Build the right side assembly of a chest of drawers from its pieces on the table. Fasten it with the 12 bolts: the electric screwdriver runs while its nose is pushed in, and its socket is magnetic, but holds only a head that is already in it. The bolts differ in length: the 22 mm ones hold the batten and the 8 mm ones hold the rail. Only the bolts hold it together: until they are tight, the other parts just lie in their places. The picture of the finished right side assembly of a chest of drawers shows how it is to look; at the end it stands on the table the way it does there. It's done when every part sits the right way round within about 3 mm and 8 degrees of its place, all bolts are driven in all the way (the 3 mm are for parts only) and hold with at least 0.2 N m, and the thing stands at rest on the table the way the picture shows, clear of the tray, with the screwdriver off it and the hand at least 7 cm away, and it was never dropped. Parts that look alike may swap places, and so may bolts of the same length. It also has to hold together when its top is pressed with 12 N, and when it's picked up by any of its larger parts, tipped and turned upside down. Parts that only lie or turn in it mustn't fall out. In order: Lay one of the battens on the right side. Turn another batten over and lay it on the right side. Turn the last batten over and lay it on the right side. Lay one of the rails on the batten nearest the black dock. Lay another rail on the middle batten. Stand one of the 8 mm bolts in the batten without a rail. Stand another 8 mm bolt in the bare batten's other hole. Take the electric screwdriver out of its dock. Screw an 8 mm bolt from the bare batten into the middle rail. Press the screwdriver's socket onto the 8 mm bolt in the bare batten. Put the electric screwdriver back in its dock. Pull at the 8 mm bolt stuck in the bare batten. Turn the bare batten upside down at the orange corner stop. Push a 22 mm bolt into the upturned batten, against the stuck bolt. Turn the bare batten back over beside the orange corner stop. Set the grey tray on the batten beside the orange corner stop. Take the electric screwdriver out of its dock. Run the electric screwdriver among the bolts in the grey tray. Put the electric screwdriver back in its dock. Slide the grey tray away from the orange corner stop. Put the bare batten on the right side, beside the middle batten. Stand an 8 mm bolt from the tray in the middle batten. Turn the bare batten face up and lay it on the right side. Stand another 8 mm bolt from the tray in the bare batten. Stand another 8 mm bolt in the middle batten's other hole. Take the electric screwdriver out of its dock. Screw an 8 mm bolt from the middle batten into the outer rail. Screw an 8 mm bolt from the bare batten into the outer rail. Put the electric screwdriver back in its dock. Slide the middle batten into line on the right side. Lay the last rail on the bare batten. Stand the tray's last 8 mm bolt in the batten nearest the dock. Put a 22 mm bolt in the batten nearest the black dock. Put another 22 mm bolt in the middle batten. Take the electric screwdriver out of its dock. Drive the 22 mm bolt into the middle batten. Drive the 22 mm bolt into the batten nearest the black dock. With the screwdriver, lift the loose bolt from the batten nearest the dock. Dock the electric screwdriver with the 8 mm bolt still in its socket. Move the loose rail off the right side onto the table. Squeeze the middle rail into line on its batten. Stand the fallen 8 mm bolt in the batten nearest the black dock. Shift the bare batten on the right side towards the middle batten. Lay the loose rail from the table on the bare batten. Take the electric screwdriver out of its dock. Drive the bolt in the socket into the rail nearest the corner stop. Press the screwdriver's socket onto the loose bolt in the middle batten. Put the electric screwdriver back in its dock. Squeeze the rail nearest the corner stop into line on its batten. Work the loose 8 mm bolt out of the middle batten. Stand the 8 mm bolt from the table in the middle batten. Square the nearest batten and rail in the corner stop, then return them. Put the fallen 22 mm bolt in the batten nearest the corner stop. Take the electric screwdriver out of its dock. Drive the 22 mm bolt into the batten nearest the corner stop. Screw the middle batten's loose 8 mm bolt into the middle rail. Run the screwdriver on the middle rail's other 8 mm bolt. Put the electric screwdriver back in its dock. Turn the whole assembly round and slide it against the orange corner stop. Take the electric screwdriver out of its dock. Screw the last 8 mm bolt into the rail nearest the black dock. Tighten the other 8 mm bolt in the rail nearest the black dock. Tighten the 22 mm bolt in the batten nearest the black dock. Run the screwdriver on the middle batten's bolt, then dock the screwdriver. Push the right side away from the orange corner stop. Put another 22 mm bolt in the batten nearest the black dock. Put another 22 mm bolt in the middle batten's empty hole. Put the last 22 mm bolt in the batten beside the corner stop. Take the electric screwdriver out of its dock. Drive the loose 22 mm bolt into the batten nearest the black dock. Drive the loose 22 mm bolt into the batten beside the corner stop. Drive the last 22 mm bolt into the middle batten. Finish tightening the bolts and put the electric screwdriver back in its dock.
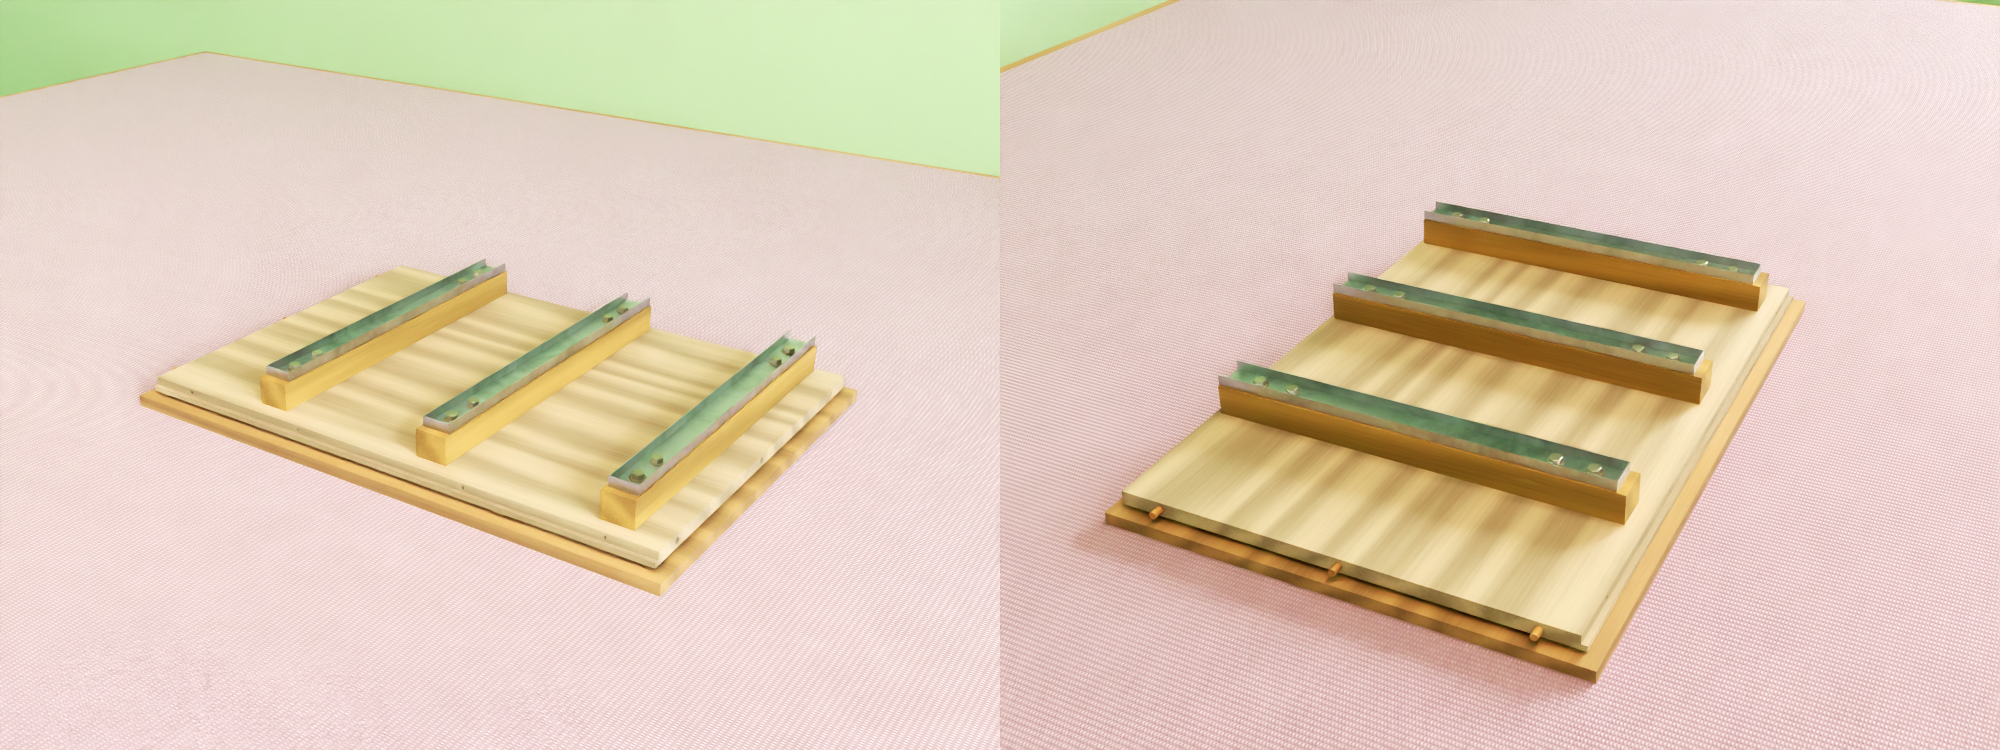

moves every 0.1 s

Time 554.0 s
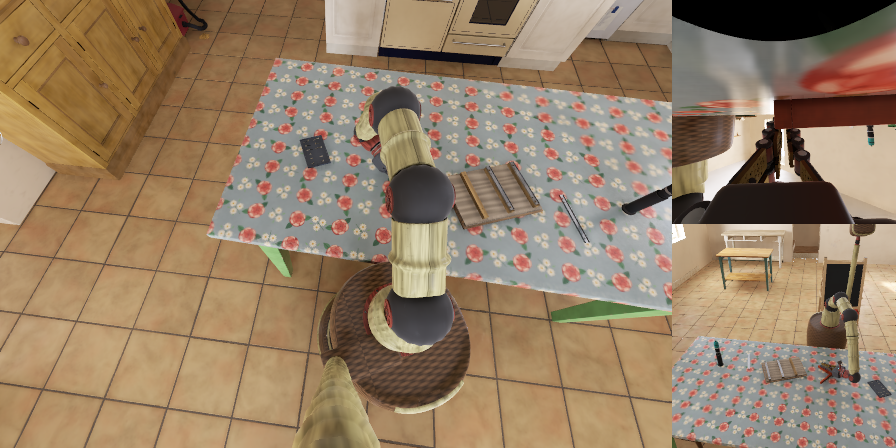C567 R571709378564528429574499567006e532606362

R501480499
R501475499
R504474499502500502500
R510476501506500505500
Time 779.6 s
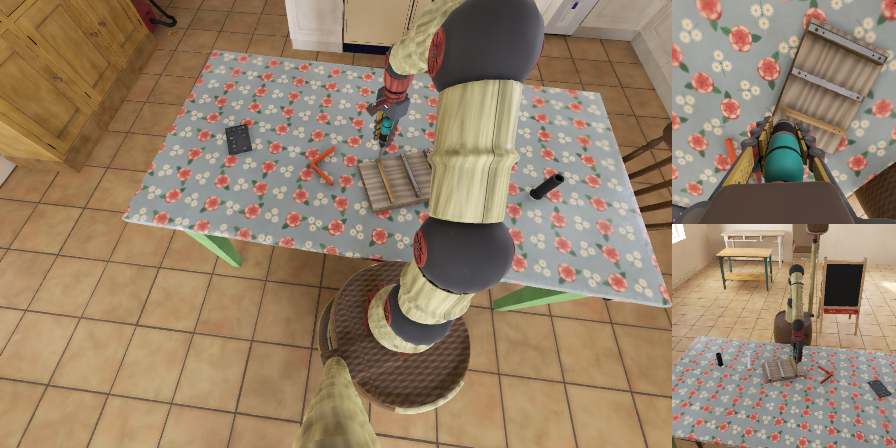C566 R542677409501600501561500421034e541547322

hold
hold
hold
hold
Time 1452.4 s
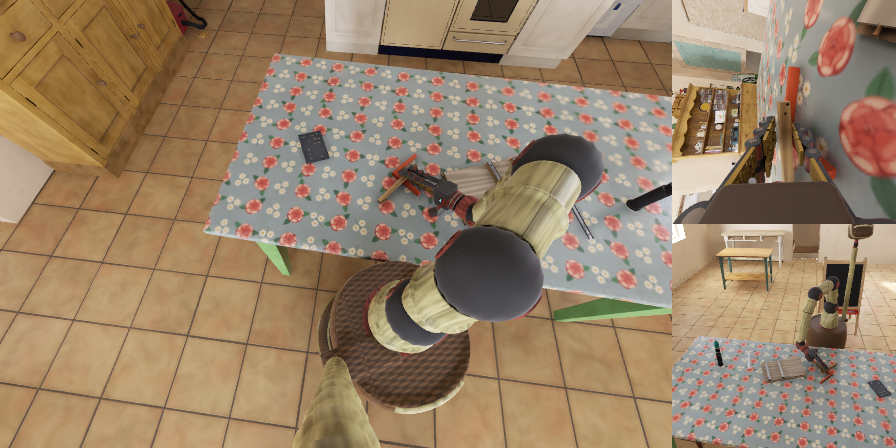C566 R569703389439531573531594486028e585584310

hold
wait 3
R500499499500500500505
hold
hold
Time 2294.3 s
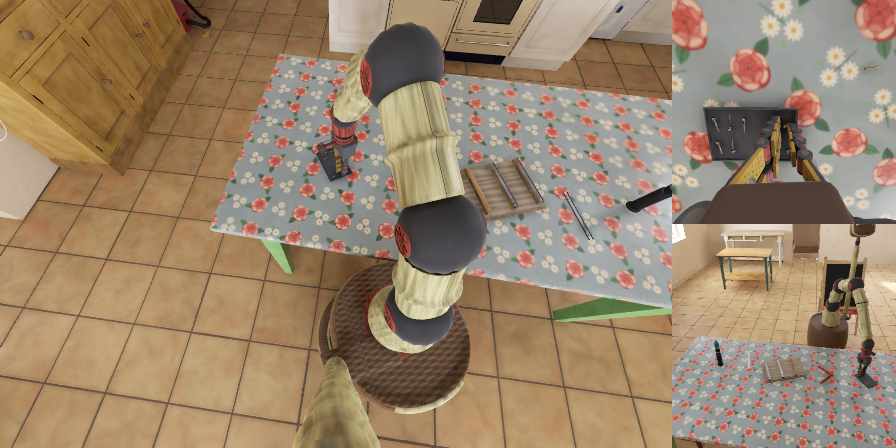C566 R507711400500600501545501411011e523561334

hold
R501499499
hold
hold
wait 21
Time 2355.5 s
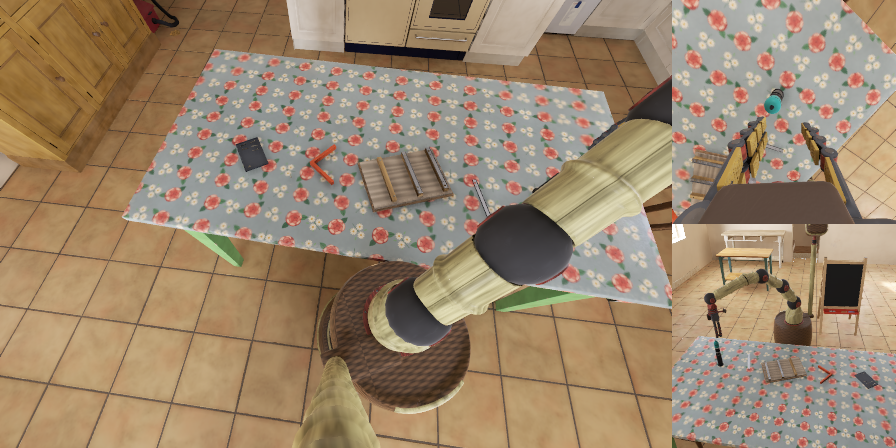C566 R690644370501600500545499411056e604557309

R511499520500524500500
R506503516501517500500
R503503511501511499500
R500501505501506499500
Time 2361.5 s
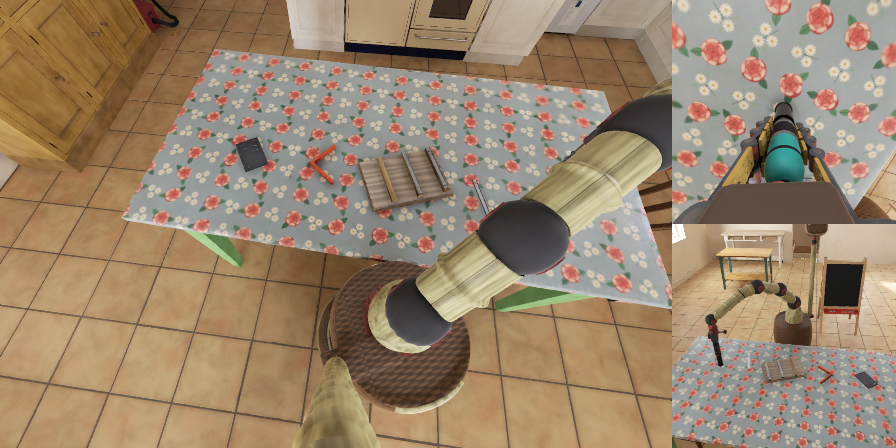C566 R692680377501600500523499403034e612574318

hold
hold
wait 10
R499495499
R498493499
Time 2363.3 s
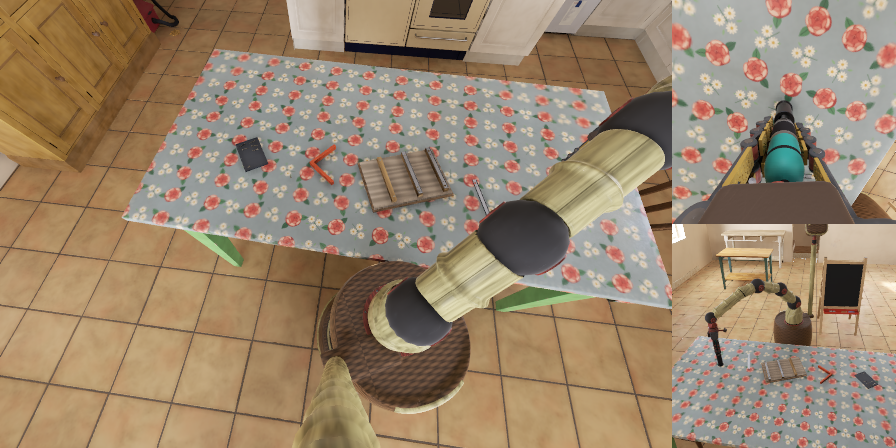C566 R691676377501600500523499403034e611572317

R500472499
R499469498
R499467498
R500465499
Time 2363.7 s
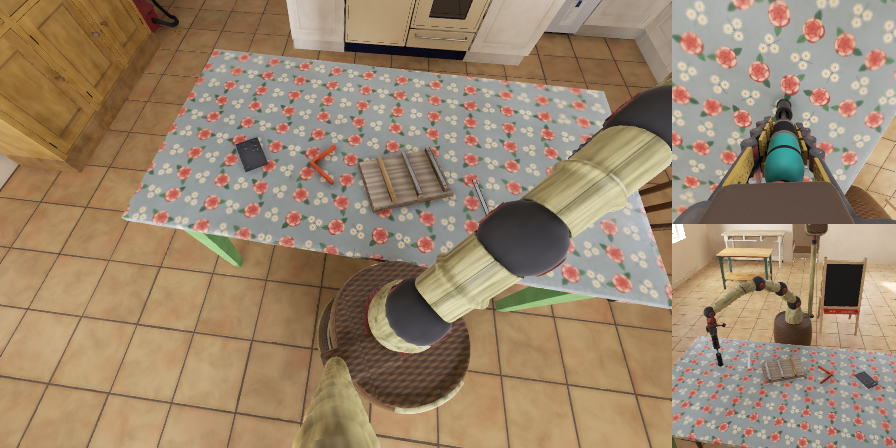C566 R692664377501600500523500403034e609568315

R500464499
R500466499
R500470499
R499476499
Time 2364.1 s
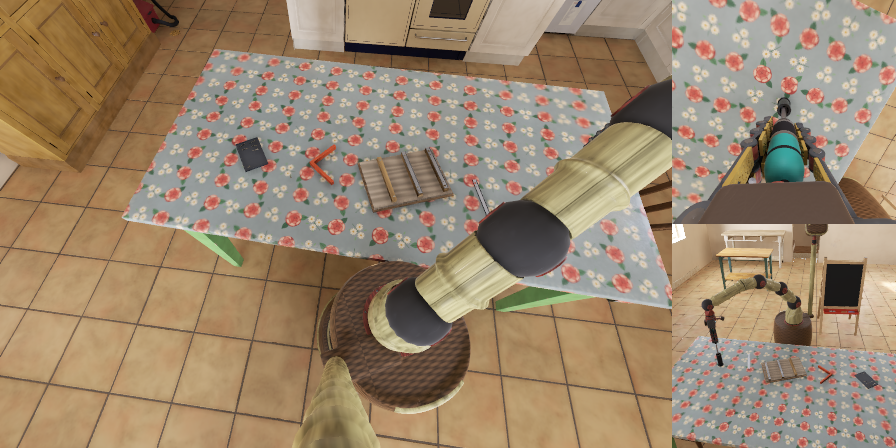C566 R692651377501600500523500403034e608565315

R499482498
R499488498
hold
hold
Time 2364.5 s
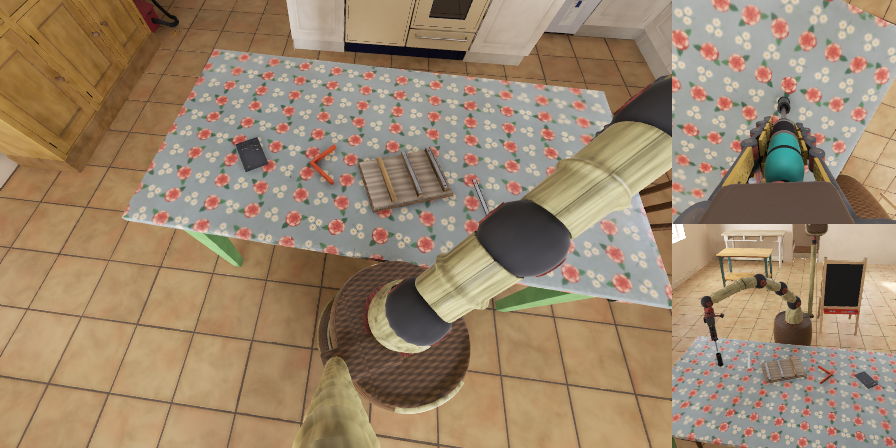C566 R692646377501600500523500403034e608564314

hold
hold
hold
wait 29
R496497498
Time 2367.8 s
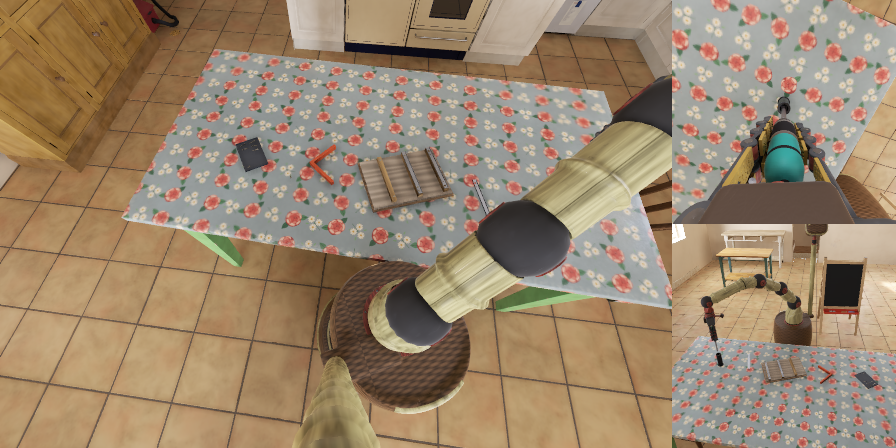C566 R692647377501600500523499403034e608564314

R491498498
R482500498
R472501498
R462502498
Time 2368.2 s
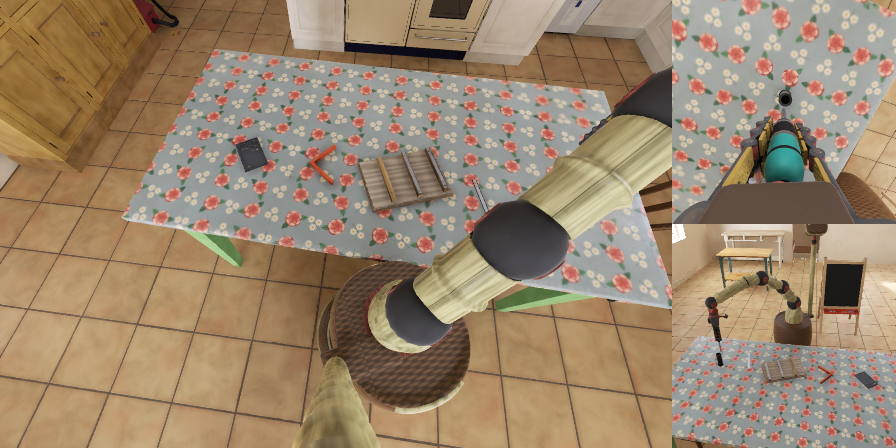C566 R683648377501600500523500403034e602559313

R454503498
R449504498
R448507498
R449508498
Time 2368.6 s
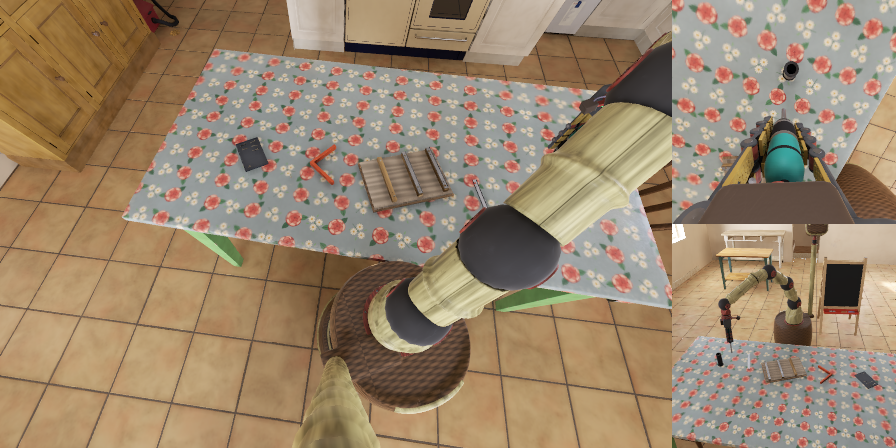C566 R662652376502600500523500403034e590549309

R449508499500499501500
R449507499
R449507498
R449507498
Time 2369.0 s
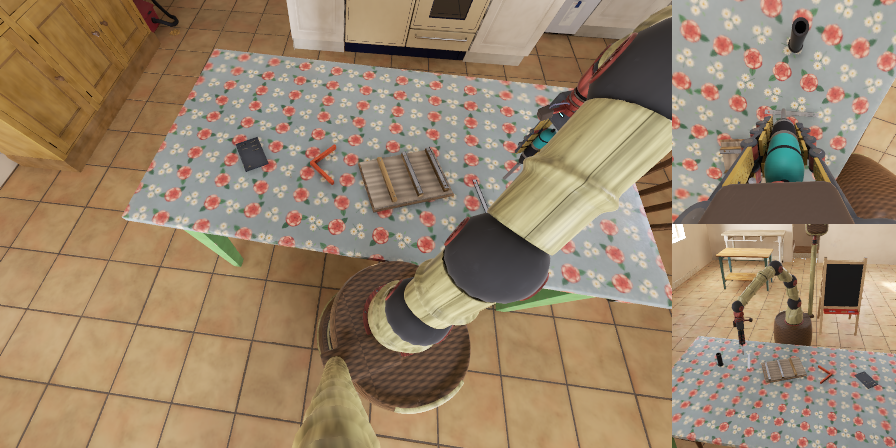C566 R641656376502600500524500403034e578543305

R448506498
R447506499
R446506499
R446506498
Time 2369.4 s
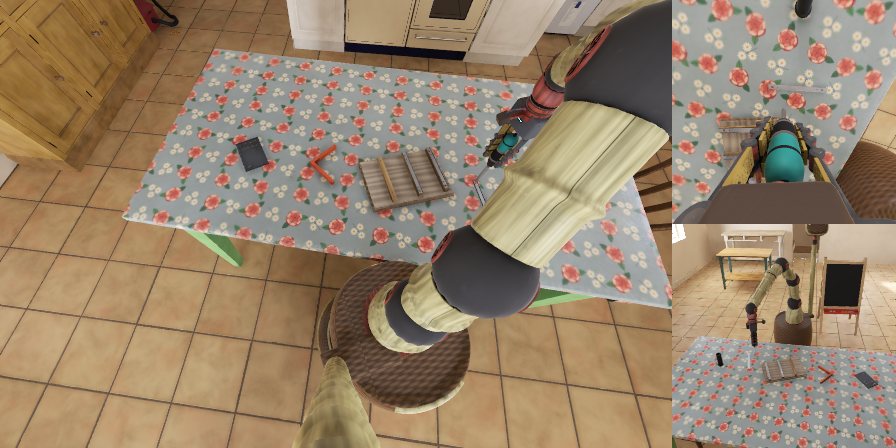C566 R618660376502600500524500403034e568539302

R447506497
R447506497500499501500
R448507499
R450509500
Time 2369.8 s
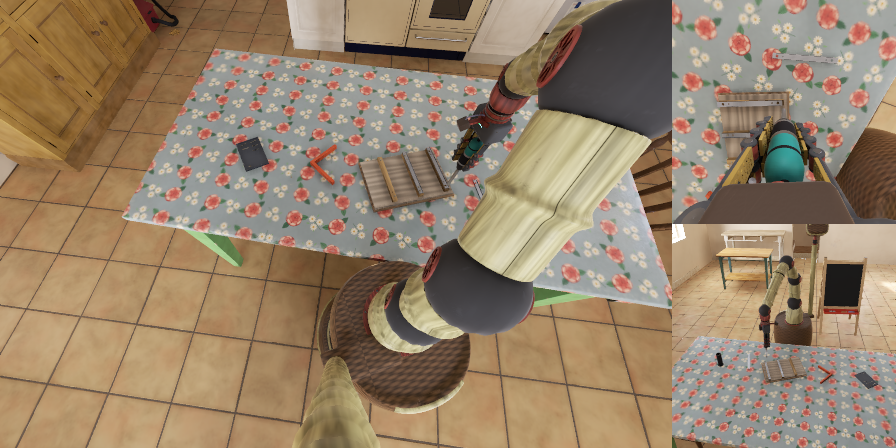C566 R596665376502600500525500403034e559536298

R453509500
R459509499
R468508499
R480507499
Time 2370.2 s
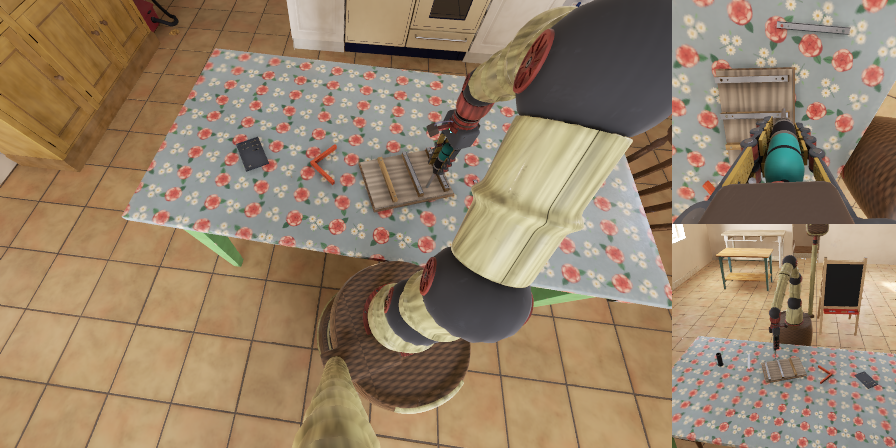C566 R582669376501600500525500403034e553536298

R490505499
R496503498500500501500
R498501499
hold
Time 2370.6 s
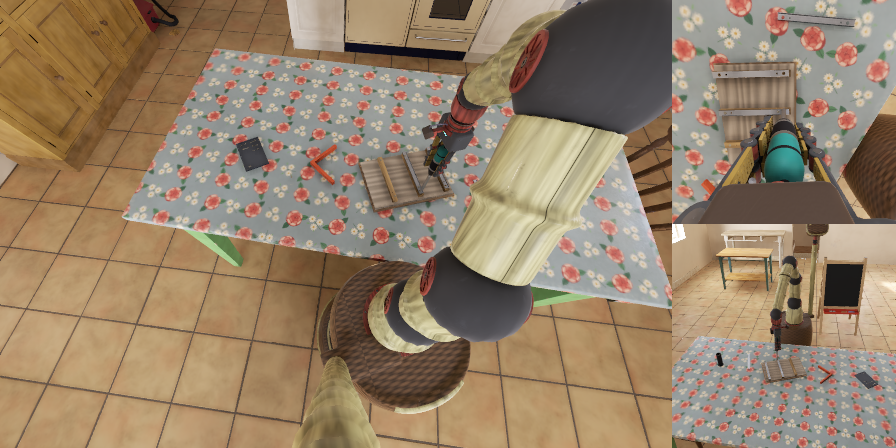C566 R579672376500600500525500403034e553537299

hold
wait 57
R499498498
R498498497
R497498496
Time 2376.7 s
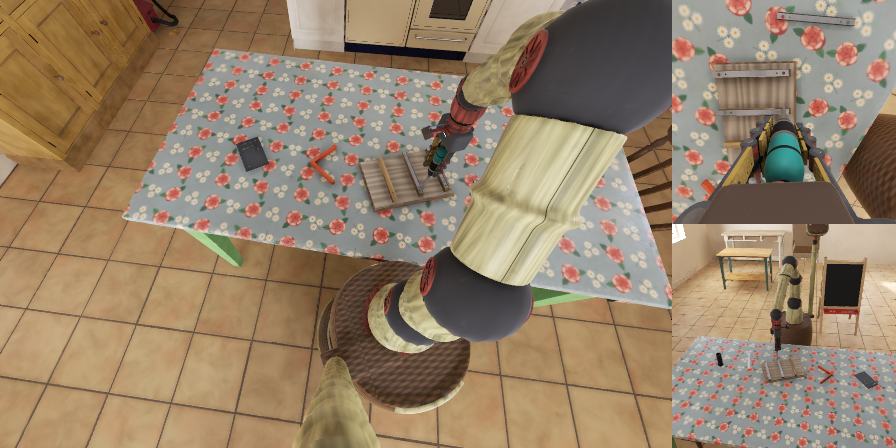C566 R579672376500600500525500403034e553537299

R497498497
R497498497
hold
R499498498
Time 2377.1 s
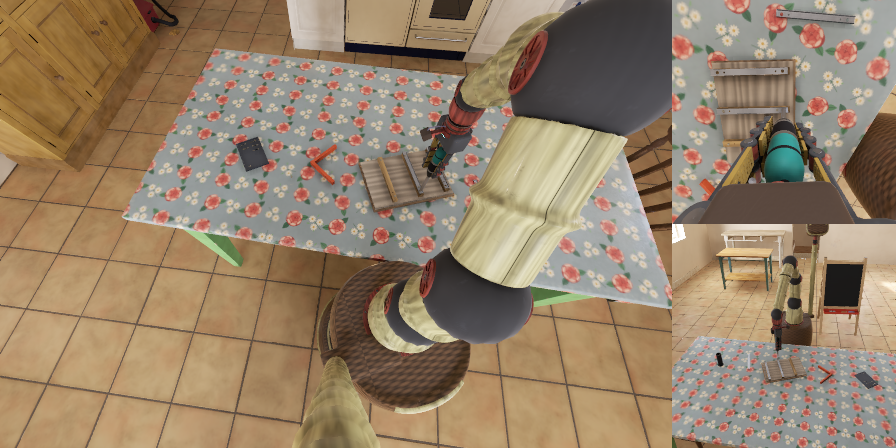C566 R578672375500600500525500403034e553536298

R499498498
hold
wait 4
R499498499
R499499499
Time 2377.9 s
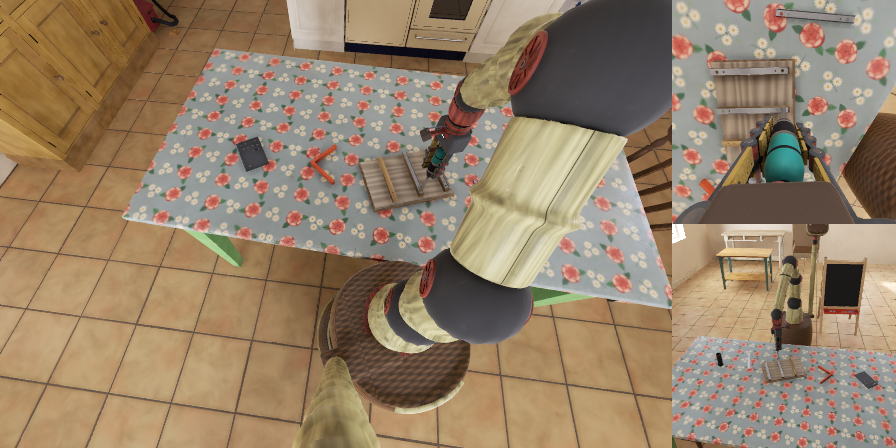C566 R578672375500600500525500403034e553536298

R500500499
R500500499
hold
R499499498
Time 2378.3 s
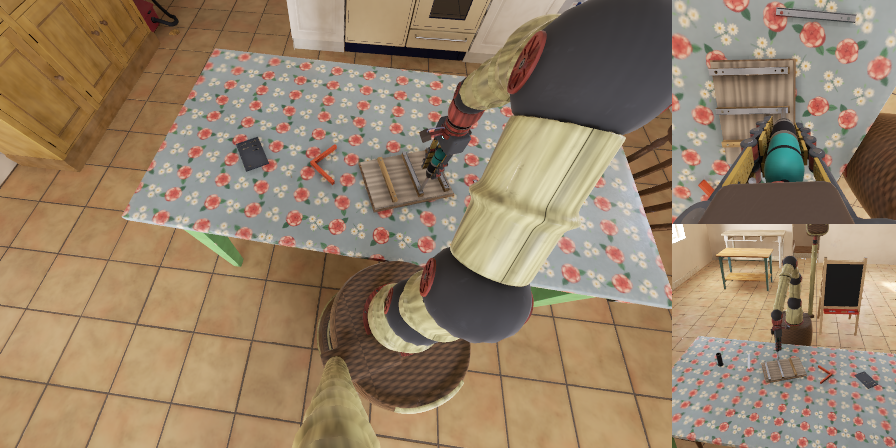C566 R578673375500600500525500403034e553537299

R499497499
hold
hold
R500498498
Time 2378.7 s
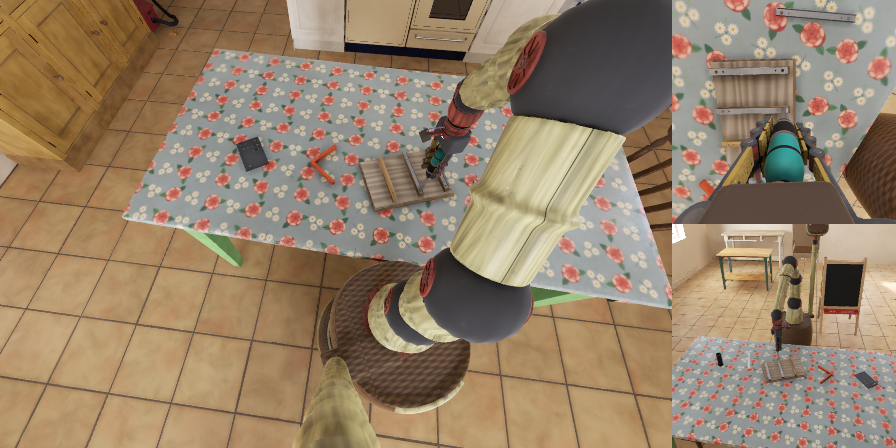C566 R578673375500600500525500403034e553537299

hold
hold
hold
hold
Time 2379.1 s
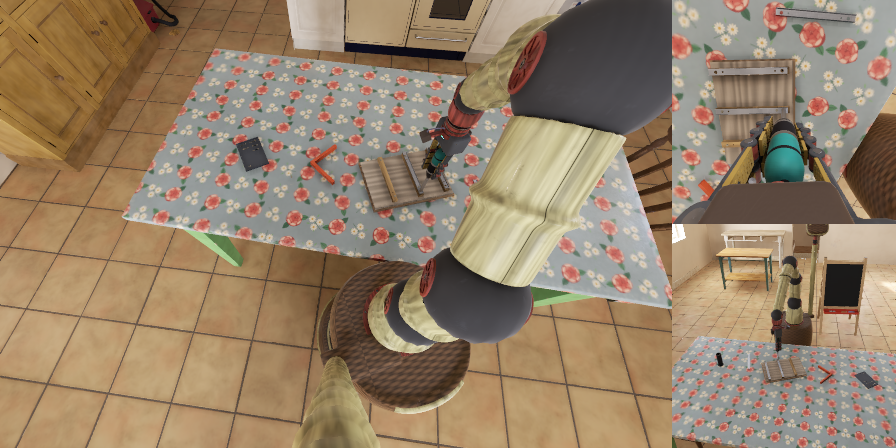C566 R578674375500600500525500403034e553537299

hold
hold
hold
R499497499
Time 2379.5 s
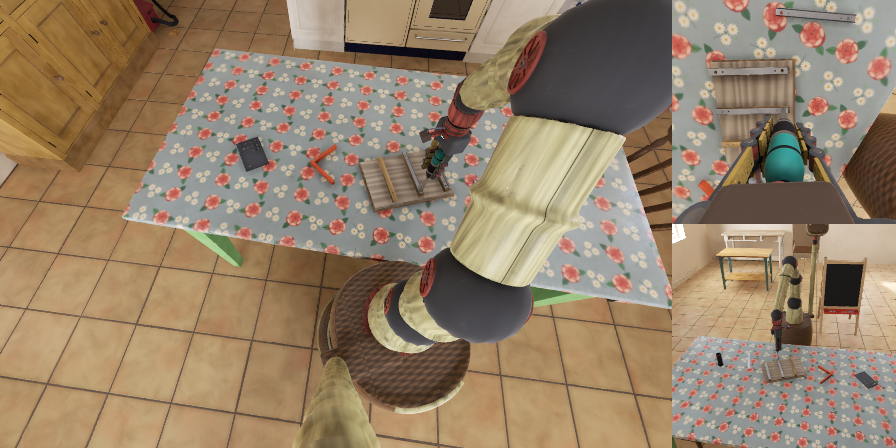C566 R578674375500600500525500403034e553537299

hold
hold
hold
hold
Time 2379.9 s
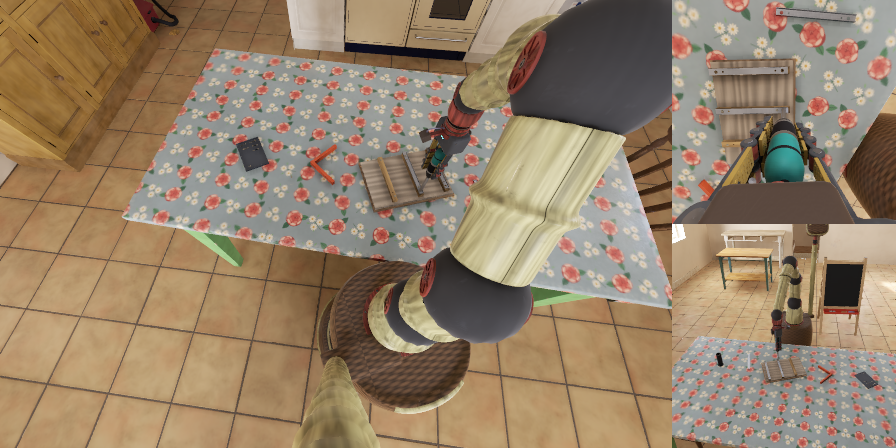C566 R578674375500600500525500403034e553537299

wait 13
R499496498
hold
R500497499
hold
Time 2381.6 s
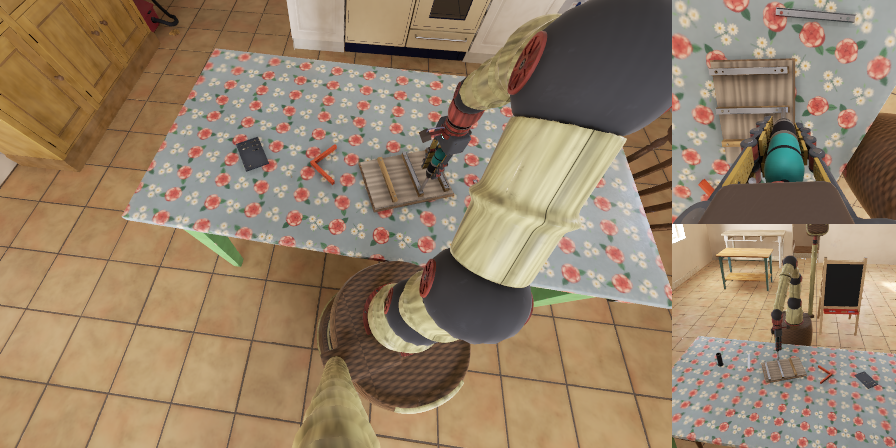C566 R578673375500600500525500403034e553537299

R500499499
R499500499
R499500499
R500500499
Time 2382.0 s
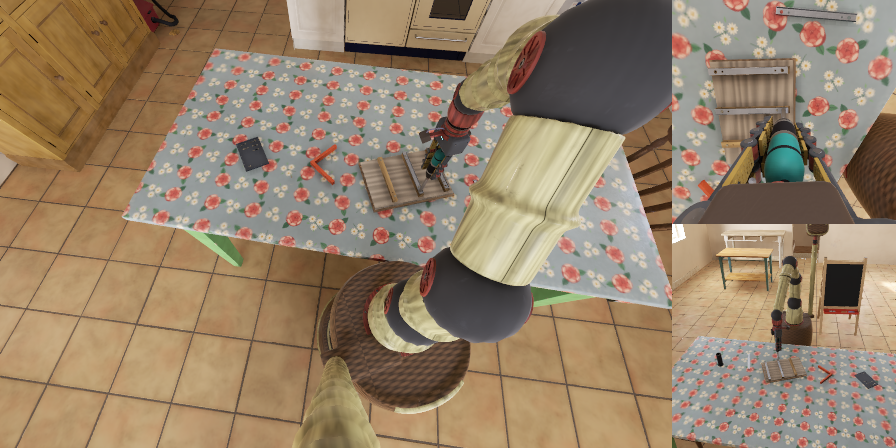C566 R578674375500600500525500403034e553537299

R499497499
hold
R500497499
hold
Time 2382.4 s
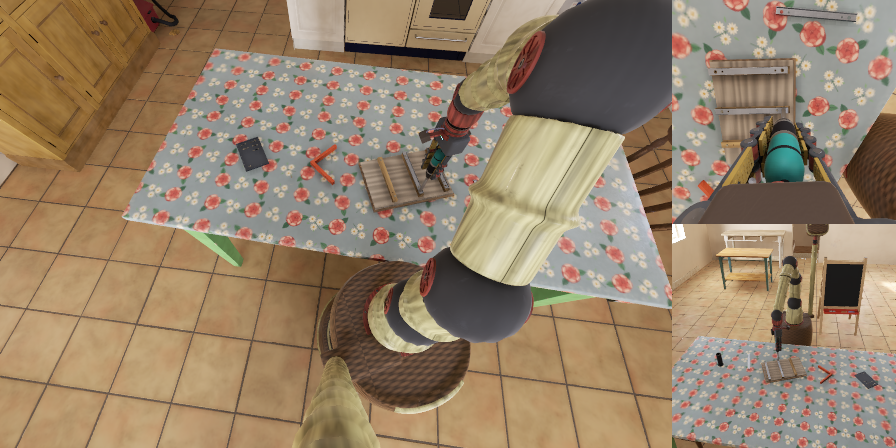C566 R578674375500600500525500403034e553537299

hold
hold
hold
hold
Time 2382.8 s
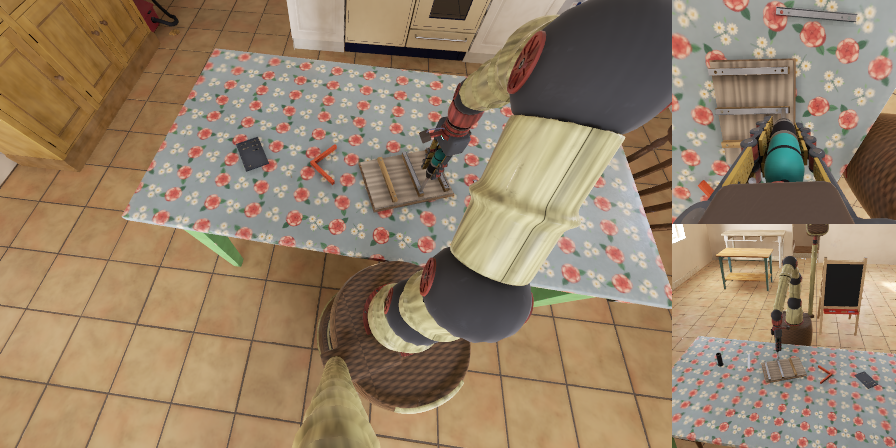C566 R578674375500600500525500403034e553537299

hold
hold
hold
hold
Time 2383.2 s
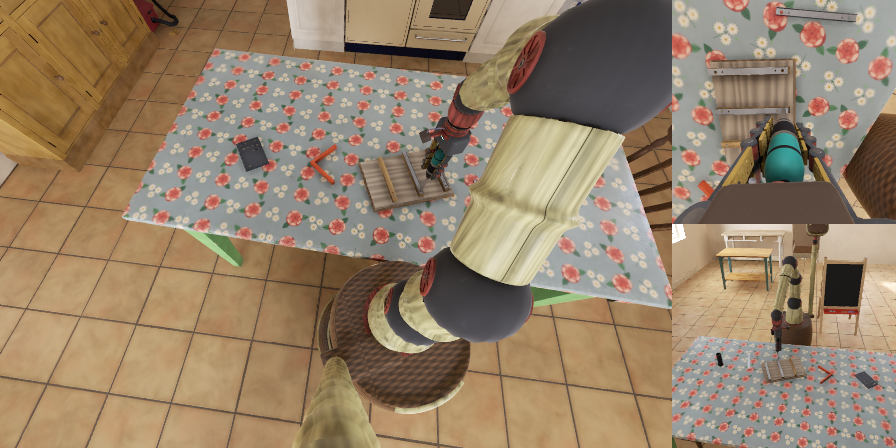C566 R578674375500600500525500403034e553537299

hold
hold
hold
hold
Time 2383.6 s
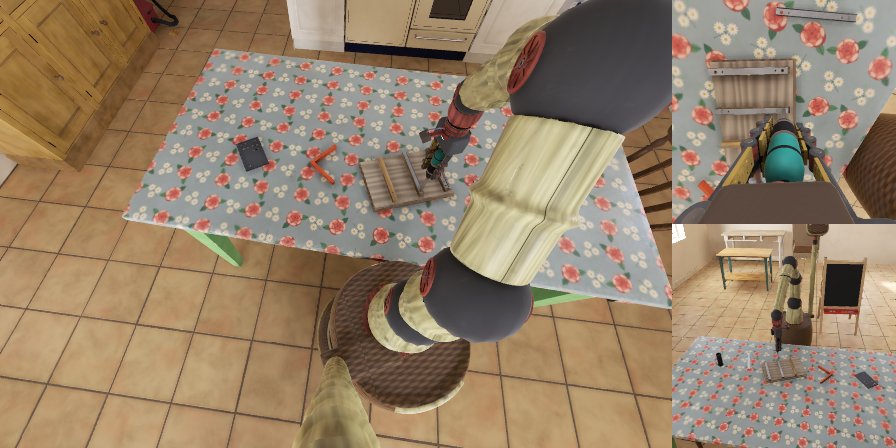C566 R578674375500600500525500403034e553537299

hold
hold
hold
hold
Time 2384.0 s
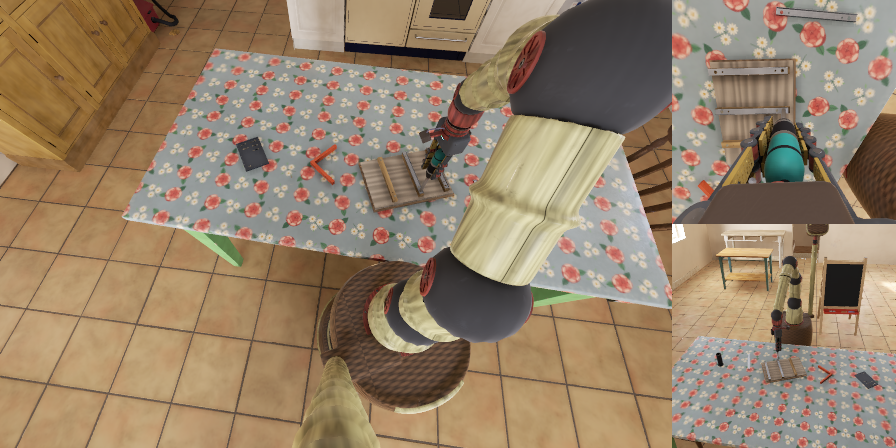C566 R578674375500600500525500403034e553537299

hold
hold
hold
hold
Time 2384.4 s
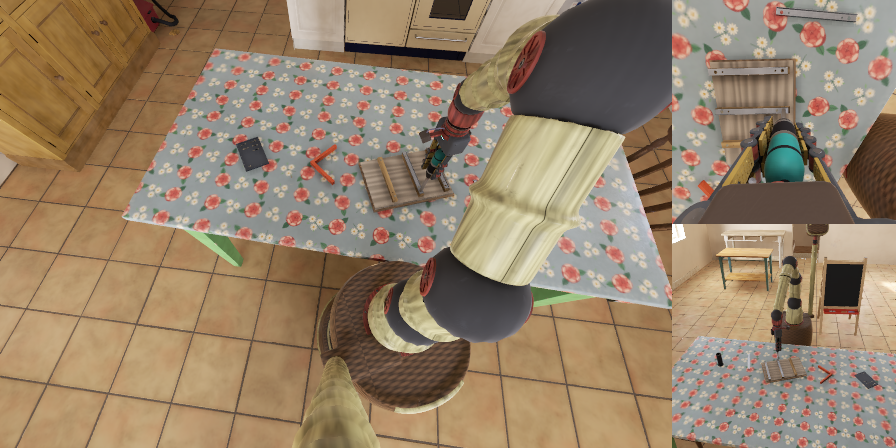C566 R578674375500600500525500403034e553537299

hold
hold
hold
hold
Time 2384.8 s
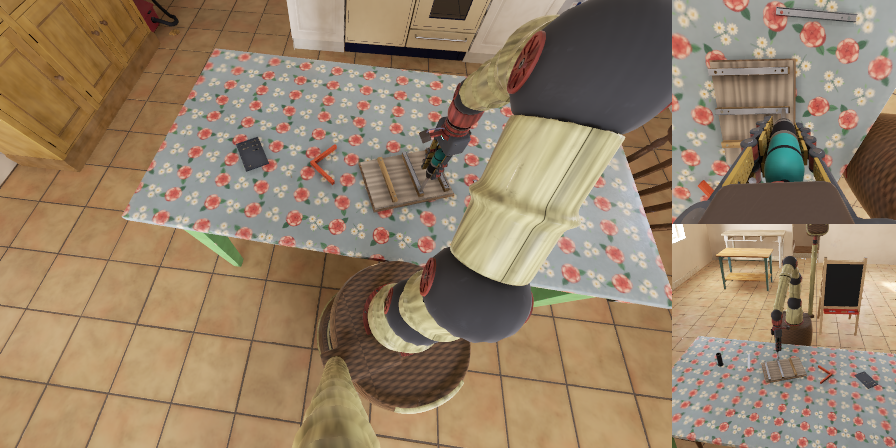C566 R578674375500600500525500403034e553537299

hold
hold
R499496499
R499495499
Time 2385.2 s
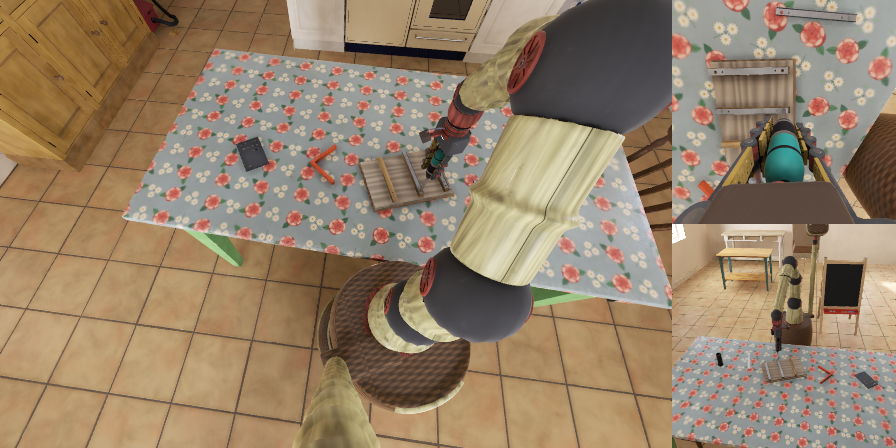C566 R578674375500600500525500403034e553537299

hold
hold
R499498499
R499499499
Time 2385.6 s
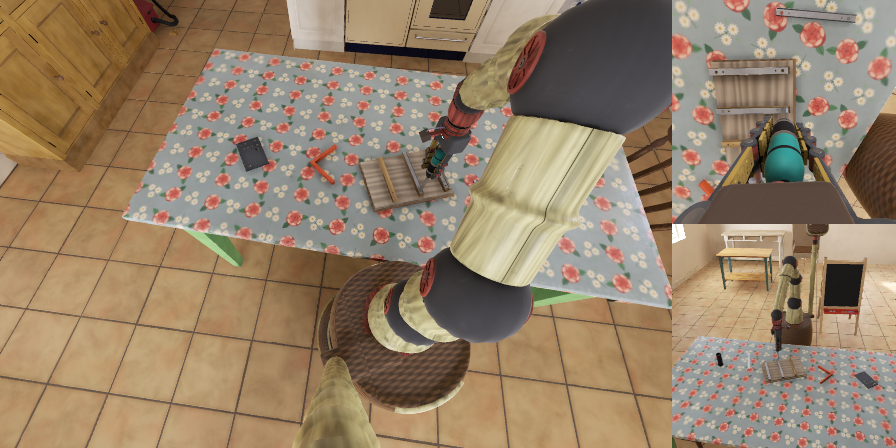C566 R578673375500600500525500403034e553537299

R499500499
R499500499
R499499499
R499497499
